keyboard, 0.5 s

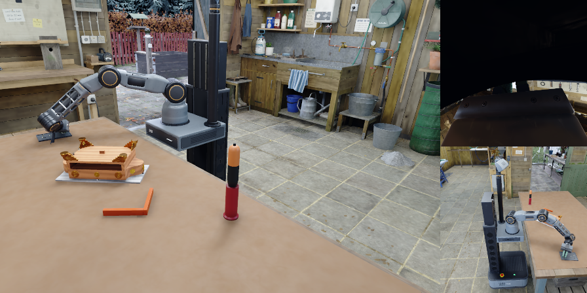R -801 524 1434, -18 49 85, -98 0 -21, 10. Base. Camera 549, 1 39 92, 100 -3 0

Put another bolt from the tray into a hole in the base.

> r2 x10
